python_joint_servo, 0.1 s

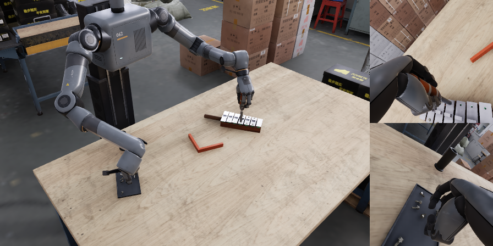R joints 27 49 -32 73 87 -103 -125, 455 -357 21, -3 1 -100, -76 65 3, 3, tips 17 33 107, 25 60 109, 6 44 75, -13 40 67. L joints 19 46 -18 103 52 -67 -1, 599 264 158, -3 0 -100, -87 50 3, 20, tips 17 -27 123, 25 -62 124, 6 -66 124, -14 -43 56. Torso joints 702. Base. Camera 1245 -892 991, -53 60 -59, 75 66 -1
right.servo_j([0.463, 0.848, -0.561, 1.269, 1.527, -1.798, -2.178])
right.gripper.move(0.003)
right.move_thumb(0.017, 0.033, 0.107)
right.move_index(0.025, 0.060, 0.109)
right.move_middle(0.006, 0.044, 0.075)
right.move_ring(-0.013, 0.040, 0.067)
left.servo_j([0.325, 0.796, -0.318, 1.805, 0.907, -1.177, -0.025])
left.gripper.move(0.020)
left.move_thumb(0.017, -0.027, 0.123)
left.move_index(0.025, -0.062, 0.124)
left.move_middle(0.006, -0.066, 0.124)
left.move_ring(-0.014, -0.043, 0.056)
torso.move(0.702)
base.move(0.000, 0.000, 0.000)

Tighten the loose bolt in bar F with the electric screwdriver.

right.move_index(0.025, 0.060, 0.108)
left.servo_j([0.330, 0.796, -0.317, 1.798, 0.911, -1.177, -0.030])
left.gripper.move(0.005)
left.move_thumb(0.019, -0.059, 0.110)
left.move_index(0.025, -0.049, 0.121)
left.move_middle(0.005, -0.049, 0.117)
left.move_ring(-0.013, -0.042, 0.056)
